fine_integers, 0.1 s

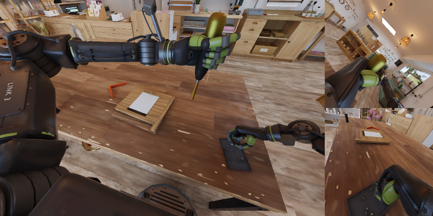R 409 -223 49, -32 28 -91, 66 76 0, 0, tips 18 40 106, 19 53 107, 7 45 63, -10 43 56, -22 42 51. L 361 -46 450, -69 -72 6, -72 68 -14, 0, tips 36 -65 102, 20 -35 73, 5 -34 73, -9 -29 69, -20 -28 68. Base. Head 17 47. Camera 99 22 535, 65 20 -73, 29 -96 0
40896,-22312,4923,-9537,-25561,-2100,0,1789,4034,10614,1935,5333,10724,675,4487,6308,-1042,4267,5617,-2214,4153,5091,36058,-4606,45047,5019,-14712,7551,0,3606,-6479,10193,1957,-3494,7250,520,-3359,7252,-878,-2889,6946,-2017,-2776,6770,0,0,0,2937,8160

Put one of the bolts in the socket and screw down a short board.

40865,-19484,6828,-9049,-24152,-3116,14,1837,4333,10349,1930,5042,10544,675,4483,6225,-1042,4343,5532,-2188,4151,5084,36009,-4637,45109,5042,-14794,7531,47,3319,-7431,9577,2052,-4206,5174,464,-4358,5251,-1005,-4185,4645,-2207,-3879,4788,7,-10,-1,2924,8161
